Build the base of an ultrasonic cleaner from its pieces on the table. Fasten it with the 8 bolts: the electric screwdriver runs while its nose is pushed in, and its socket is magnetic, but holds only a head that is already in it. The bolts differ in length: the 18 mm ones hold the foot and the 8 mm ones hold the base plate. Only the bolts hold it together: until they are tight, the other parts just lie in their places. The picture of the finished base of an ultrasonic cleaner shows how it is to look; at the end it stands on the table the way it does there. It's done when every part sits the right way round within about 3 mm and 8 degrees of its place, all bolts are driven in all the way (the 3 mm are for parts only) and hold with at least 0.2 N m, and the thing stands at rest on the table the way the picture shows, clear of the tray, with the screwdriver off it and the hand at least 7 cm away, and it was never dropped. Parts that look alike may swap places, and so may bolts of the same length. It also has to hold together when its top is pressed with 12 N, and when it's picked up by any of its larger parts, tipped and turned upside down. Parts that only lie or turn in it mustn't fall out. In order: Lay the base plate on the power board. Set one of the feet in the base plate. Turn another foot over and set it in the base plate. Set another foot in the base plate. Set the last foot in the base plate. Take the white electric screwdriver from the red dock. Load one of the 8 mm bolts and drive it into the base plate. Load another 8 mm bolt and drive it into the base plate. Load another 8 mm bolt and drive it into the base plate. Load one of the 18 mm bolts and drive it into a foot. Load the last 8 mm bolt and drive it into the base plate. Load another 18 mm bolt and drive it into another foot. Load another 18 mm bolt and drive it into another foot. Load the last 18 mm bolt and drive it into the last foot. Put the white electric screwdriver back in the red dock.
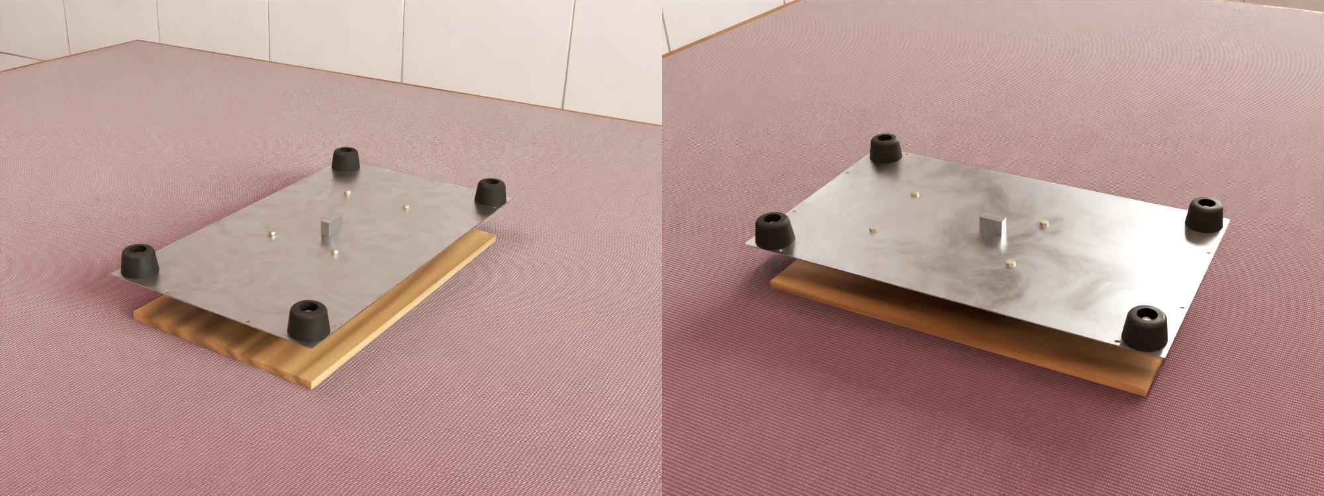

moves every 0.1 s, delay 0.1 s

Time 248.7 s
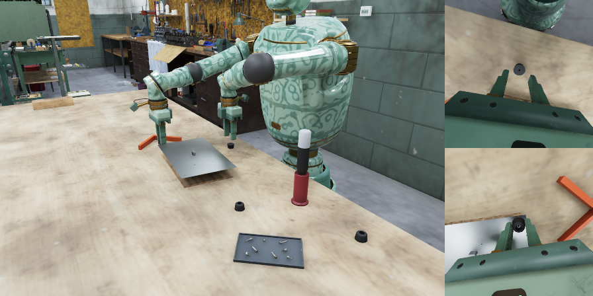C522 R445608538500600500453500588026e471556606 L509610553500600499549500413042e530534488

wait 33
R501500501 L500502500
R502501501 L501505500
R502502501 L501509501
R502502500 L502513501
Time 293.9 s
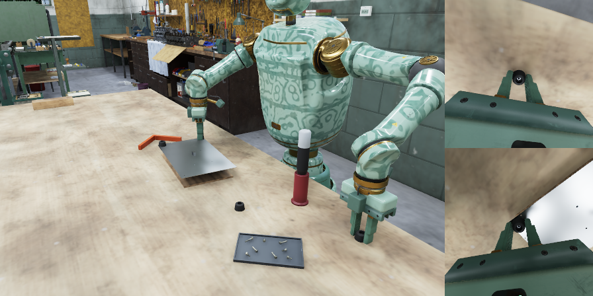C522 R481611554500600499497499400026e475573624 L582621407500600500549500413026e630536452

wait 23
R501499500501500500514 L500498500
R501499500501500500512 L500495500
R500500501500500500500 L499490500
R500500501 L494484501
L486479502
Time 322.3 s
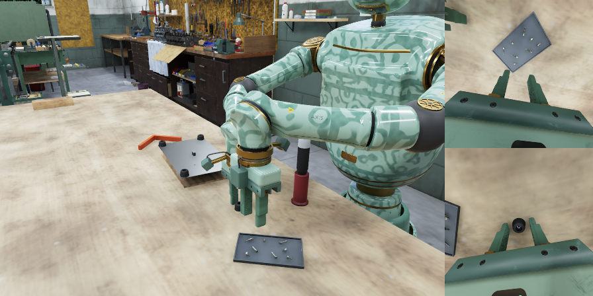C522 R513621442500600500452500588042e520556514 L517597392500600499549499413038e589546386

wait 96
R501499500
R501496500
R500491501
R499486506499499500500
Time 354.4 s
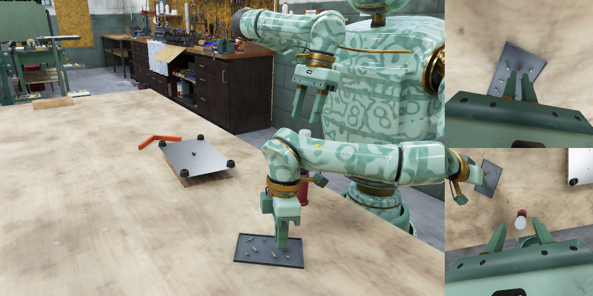C522 R554562448477597488452500588055e522505512 L533616396500600500505500400012e603559379

R501515501500500501500 L500504501500498500500
R501520501 L501506501500497500500
R501527501 L501506500
R500530501e495524496 L500506500500498500500
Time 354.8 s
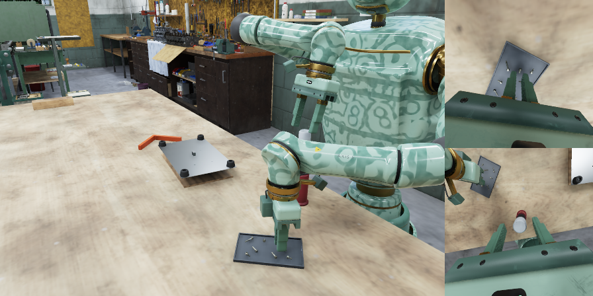C522 R554569448476596488452499588055e521509511 L533618396500600500508500400012e603560380

R500530501 L500505500
R501526500 L501504500
R501519500 L501503500
R500511500 L500503500
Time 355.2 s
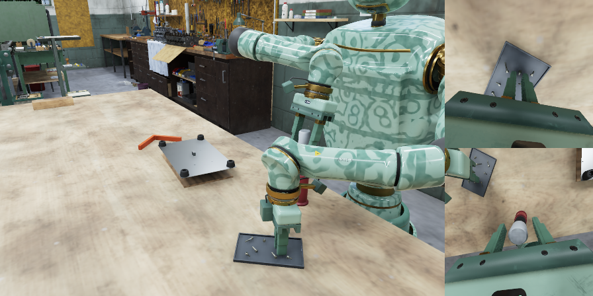C522 R554581448476596488453499588055e519518509 L533620396500600500510500400012e603561380

R500505501
R501502501 L500502501
hold
hold
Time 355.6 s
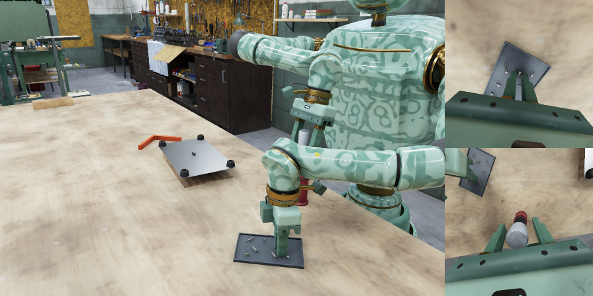C522 R554583449476596488452499588055e519520509 L533621396500600500510500400012e603561381

R500500500500500500460
R500500500500500500460
R500500500500500500460
hold
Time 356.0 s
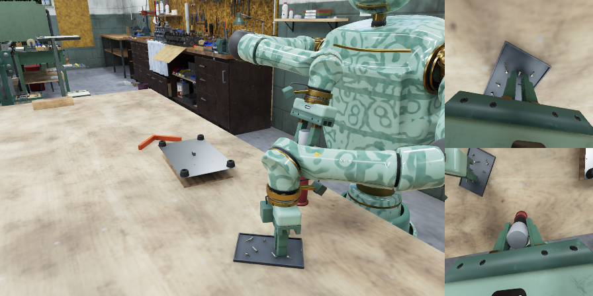C522 R554583448476596488452500588031e519520509 L533621396500600500510500400012e603561381

hold
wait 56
R500499500 L500502501500500500497
R500495500
R500489500 L500502500500500500497
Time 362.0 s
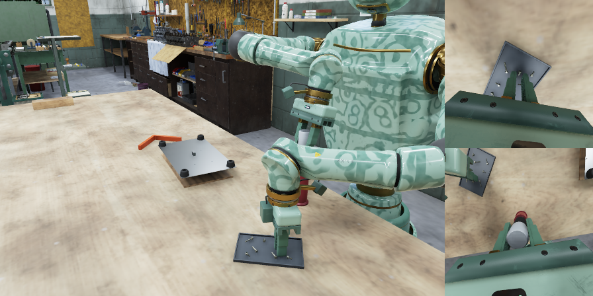C522 R554583448476596488452500588031e519520509 L533621396499600500510500400009e603561381

R500479500
R500470500e502482504 L501502500500500500497
R500463500
R500459500
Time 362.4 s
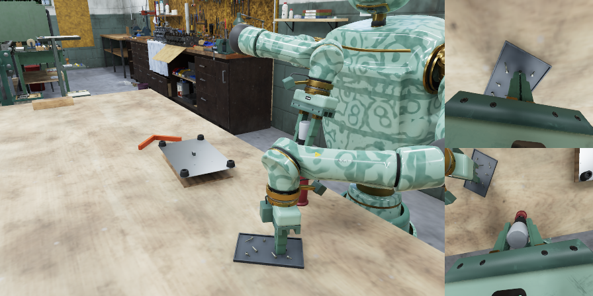C522 R554576449476596488452500588031e520515510 L532621396499600500510500400001e603561381

R500457500
R500459500
R500467500e505482506 L501502500500500499505
R500477500 L501501500
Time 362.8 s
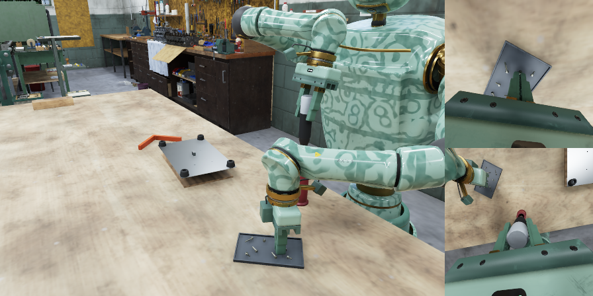C522 R554559449476596488452500588031e522502513 L533621396499600500510500400002e603561381

R500488500 L501499500
L501495501500499500500
L500488503501497501500
L499484505504494502500
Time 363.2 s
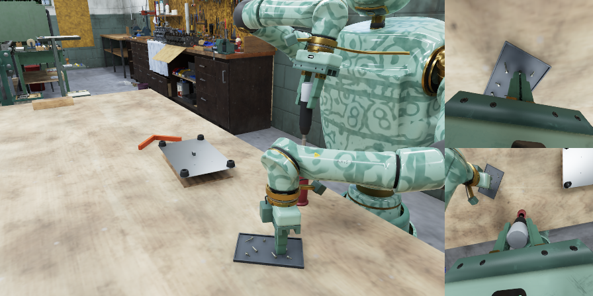C522 R554553449476596488452500588031e524500514 L533620396500600500510500401002e603562380

L499484512509487503500
L498486519514479504500
L497490527521471505500
L496493533527465504500
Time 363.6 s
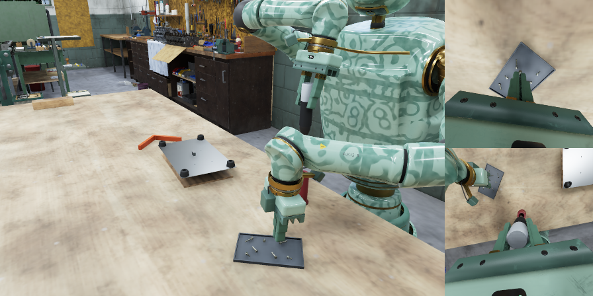C522 R554553449476596488452500588031e523500514 L532614401495599511528512405002e605560378

L496495536530462502500
L495494536532463499500
L495493536535465495500
L496492536537467492500
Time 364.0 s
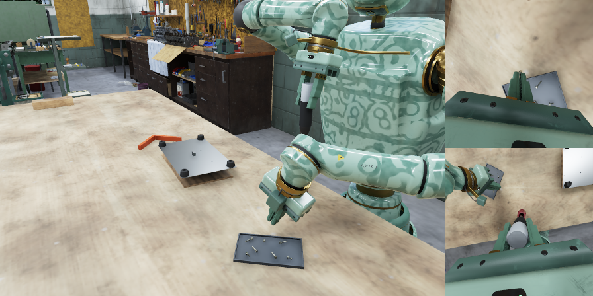C522 R554553449476596488452500588031e523500514 L530612415478588543569545443002e613565376

L497492536538469490500
L498491534539472487500
L498490533541476485500
L497490532541479484500
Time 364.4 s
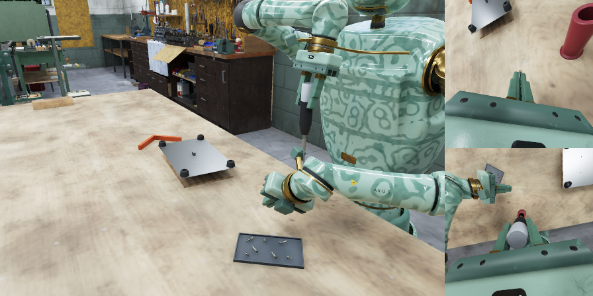C522 R554553449476596488452500588031e523500514 L529608430464561570589545506002e620573378

L496492530537484484500e509524519
L496494526531488486500
L497496520522492490500
L498498514514496494500
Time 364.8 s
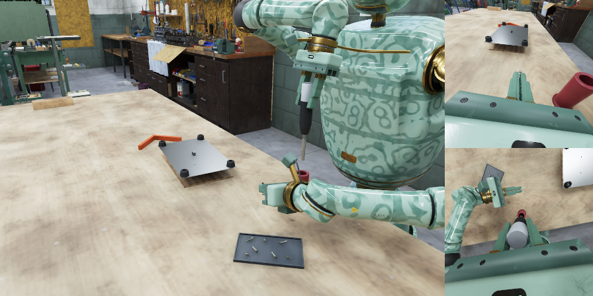C522 R554553449476596488452500588031e524499514 L528605442456529585589510544002e623583384

L498499508507498497500
R500498500
L500500502
L500500501
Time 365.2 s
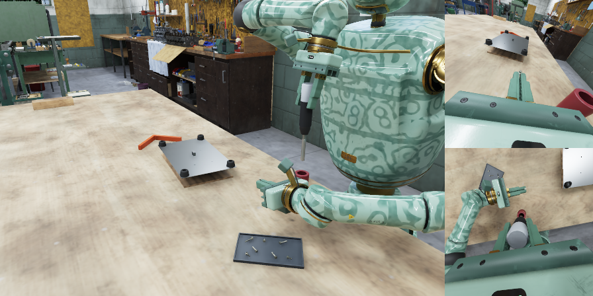C522 R554553449476596488452500588031e524499514 L527604446453521586588498548002e624586387

hold
hold
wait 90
R497499500
R492499500
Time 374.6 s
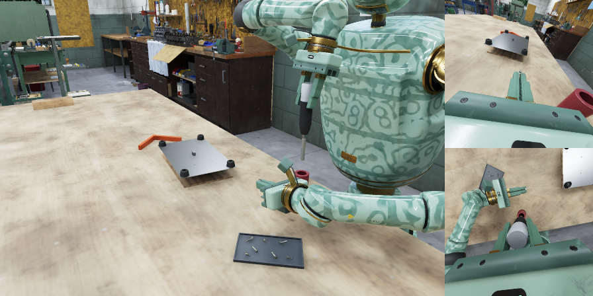C522 R554553448476596488452500588031e524499514 L527605446453521586588498548002e623586387

R482499498
R472499496
R463499494
R457499494e487518510
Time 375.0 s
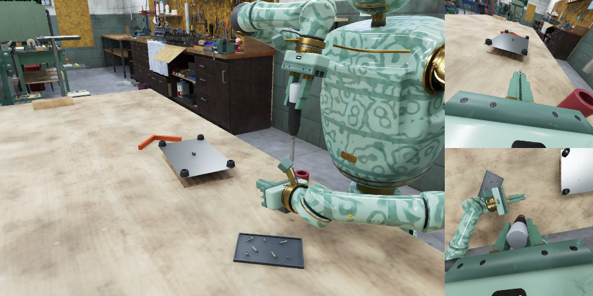C522 R544553447477596488452500588031e521502516 L527605446453521586588498548002e623586387

R458501495 Le500500501
R464503496
R476504498
R487508499
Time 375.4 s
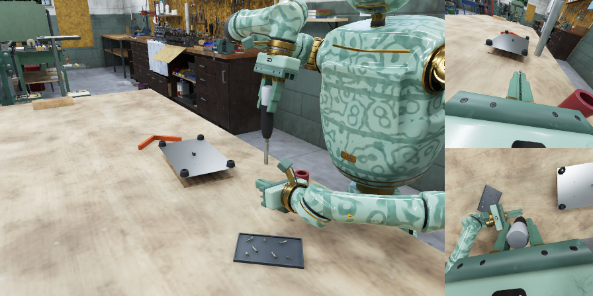C522 R528554445477596488452500588031e517508520 L526604446453521586588498548002e623585387

R493507499
R498505499
R501503500
R501502500
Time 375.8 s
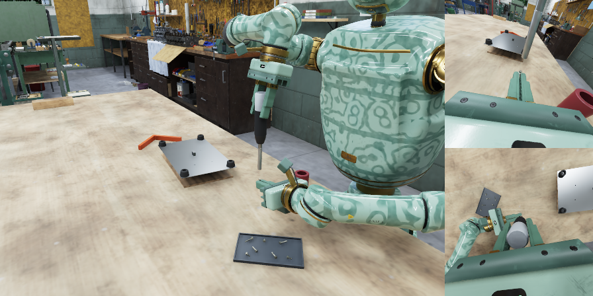C522 R525557445476596488452500588031e516512520 L526605446453521586588498548002e623586388

hold
hold
R501498501
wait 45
R501499500
R501502500
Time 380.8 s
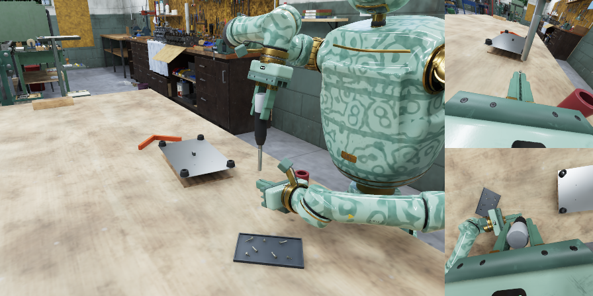C522 R525558445476596488452500588031e515512520 L527605446453521586588498548002e623586388

R501505501
R501508501
R501508501
R501507501
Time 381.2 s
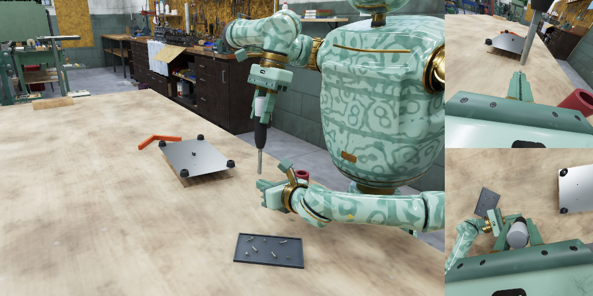C522 R525561445476596488452500588031e515514520 L526605446453521586588498548002e623586388

R501505501
R501503501 L501499500
R501502500e499506499
R500502500
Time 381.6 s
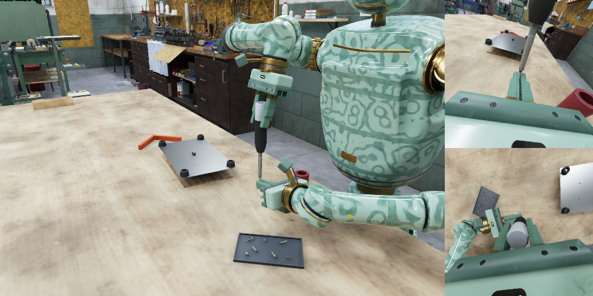C522 R525563445476596488452500588031e515515520 L527605446453521586588498548002e623586388

R500503500
R501503500
R501503501
R501505501
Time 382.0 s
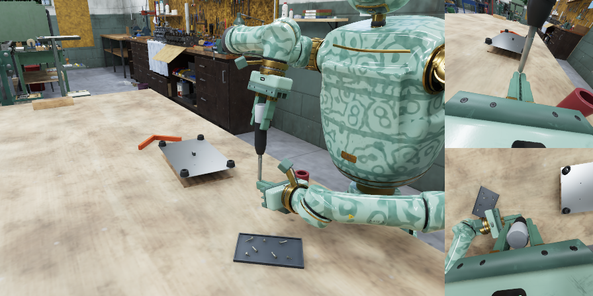C522 R525564445476596488452499588031e514517520 L527605446453522586588498548002e623586387

R500507500
R501506500
R501504500
R501502500
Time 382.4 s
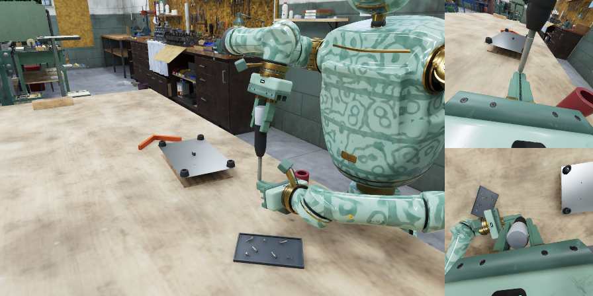C522 R525566445476596488452499588031e514518520 L527605446453522586588498548002e623586387

R500501500 L500496501
R501499500
R501498500
hold
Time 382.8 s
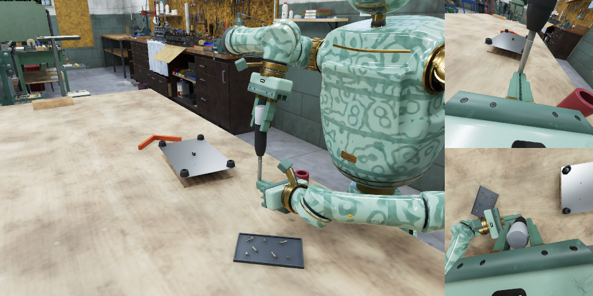C522 R525565445476596488452499588031e514518520 L527605446453522586588498548002e623586387

hold
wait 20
R501499501
R501497501
R501494500
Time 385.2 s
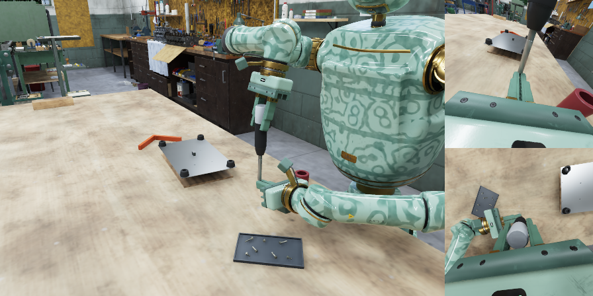C522 R525565445476596488452499588031e514517520 L527605446453521586588498548002e623586387

R501491500 L501499501501500501500
R501489500 L501501501505500503500
R501487500 L500502501509500505500
R500489501 L499500502511500506500
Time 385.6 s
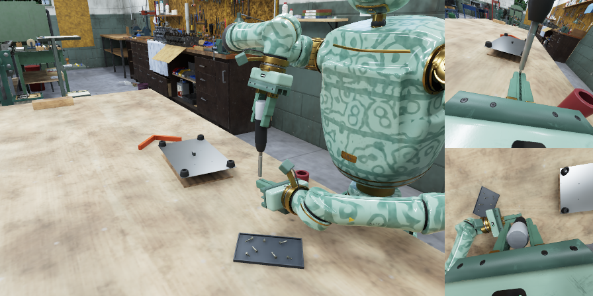C522 R525562445476596488452500588031e515516520 L527604446453515587588499548002e624587389

R500490501 L499500501511500507500
R501492501 L500500501508500505500e500512515
R501493500
hold
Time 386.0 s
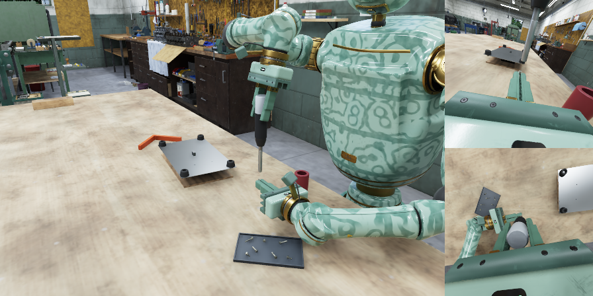C522 R525559445476596488452500588031e515513520 L526604447452500588588499548002e624593395

hold
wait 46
R500499501
R500501501
R501505501
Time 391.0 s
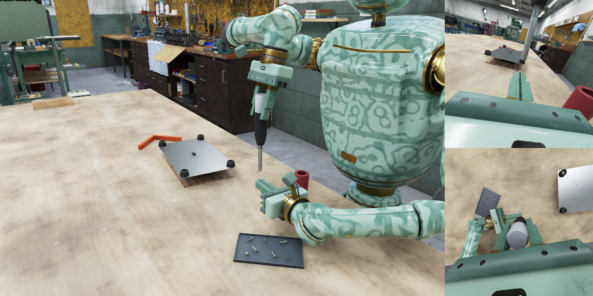C522 R525558445476596488452500588031e515513520 L526604447452500588588499548002e624593396

R501508501
R500509501
R500508502
R500506501
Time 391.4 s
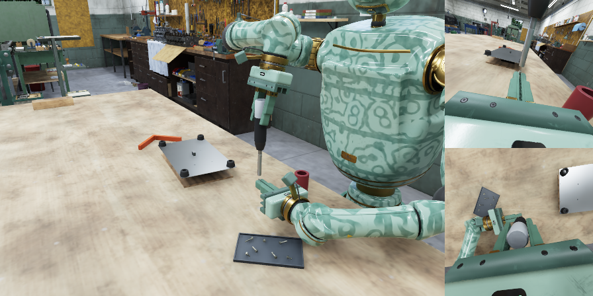C522 R525562445476596488452500588031e515515520 L526604447452500588588499548002e624593396

R500503501
R501502500
R501502501
R501503501
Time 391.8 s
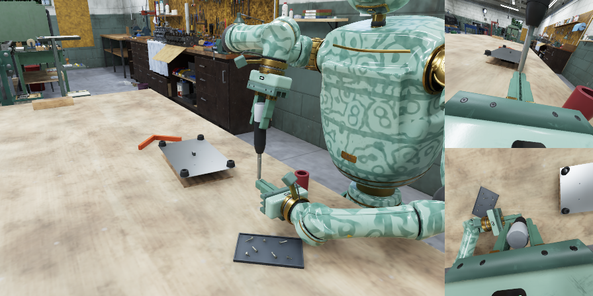C522 R525564445476596488452500588031e514516521 L526604447452500588588499548002e624593396

R500503500
R500504500 L500498500500500500500
R500504501
R501505501
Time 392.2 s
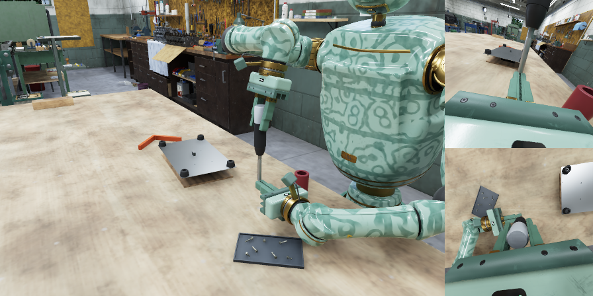C522 R525565445477596487452500588031e514517521 L526605447452501588588499548002e624593396

hold
hold
R501501500
R501499501
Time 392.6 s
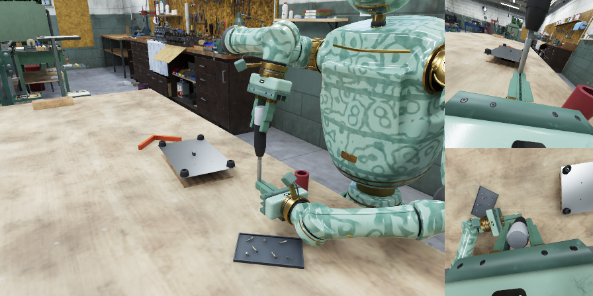C522 R525566445476596487452500588031e514518521 L526605447453502588588499547002e624593395

R501498501
R501498501
hold
hold
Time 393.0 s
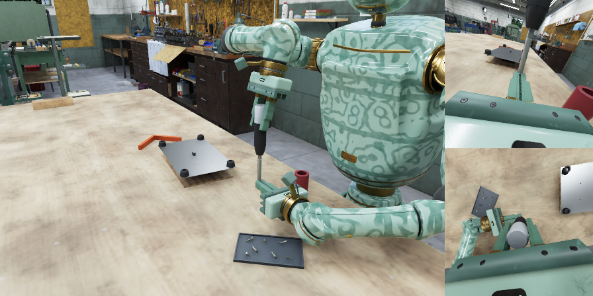C522 R525565445476596487452500588031e514517521 L526605447452501588588499548002e624593396

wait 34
L501499500500500500514
L501499500500500500510
hold
hold
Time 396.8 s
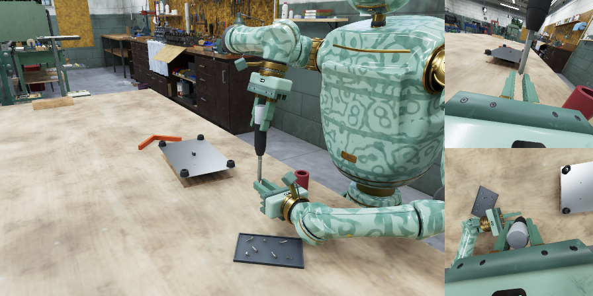C522 R525566445476596488452500588031e514517521 L526604447452501588588499548012e624593395

hold
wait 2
L501499500e501503504
R501497500 L502499496499500501500
R501495500 L505499492498500503500e504503502
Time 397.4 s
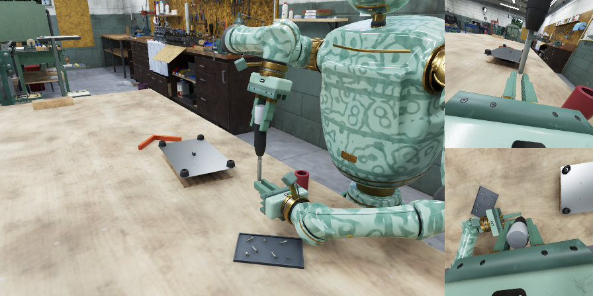C522 R525565445476596488452500588031e514517521 L526604446452501588588499548012e624593396

R500493501 L506499487493501507497
R500491503e499499502 L507499485487501513505
R496489508 L507497483479502521500
R491489515 L506497483471504529500
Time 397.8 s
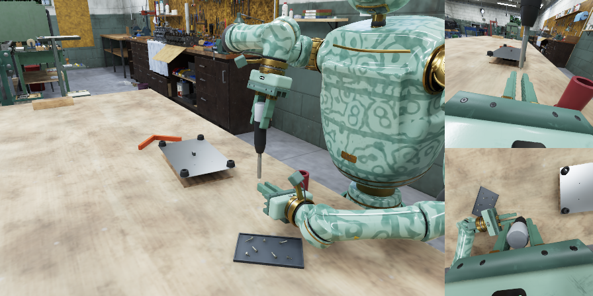C522 R525563446476596488452500588031e514516521 L528604441453505588588513546012e626593395

R485491525 L505496485466507534500
R479497534 L504497486464509536500
R475501540 L503497486464512536500
R473502542 L503498485464514535500
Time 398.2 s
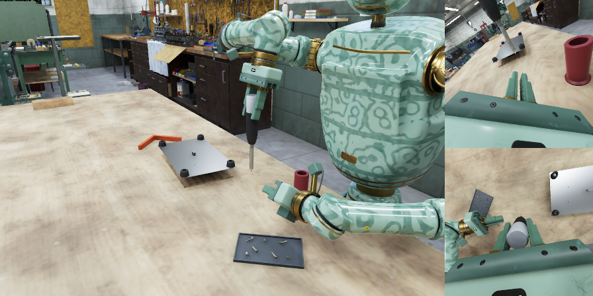C522 R519560455476596487452500588031e511516531 L530603435454523586571568520007e628591391

R472502544e494513547 L503498484465517535500e496494497
R472502545 L504499485465519534500
R471503546 L503499485466522533500
R471503546 L504500484466524532500
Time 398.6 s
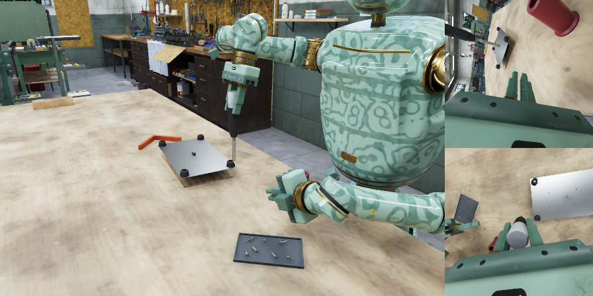C522 R507562473476596487452500588031e509520551 L531602428457542580525591466007e626589389

R473504543 L504500484467526531500
R476506539 L504501485467529529500
R481509532 L503500485468531528500e489494499
R486510524 L504501484469533527500
